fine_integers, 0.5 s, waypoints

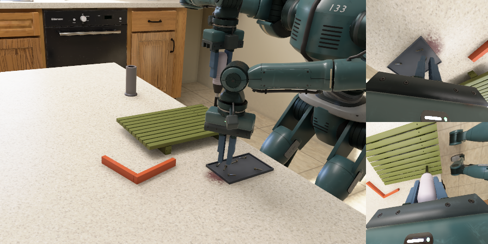R 425 -60 194, 1 0 -100, -100 0 -1, 33. L 539 136 43, -1 0 -100, 61 -79 0, 10. Base. Camera 1110 766 490, -52 -76 -39, -84 54 7
42497,-5995,19362,-22196,22146,-30,3326,53897,13570,4252,29687,10196,-103,1001,0,0,0

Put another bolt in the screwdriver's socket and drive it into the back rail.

42490,-5995,18760,-22194,22142,-30,0,53866,13572,4278,29686,10196,-101,1001,0,0,0
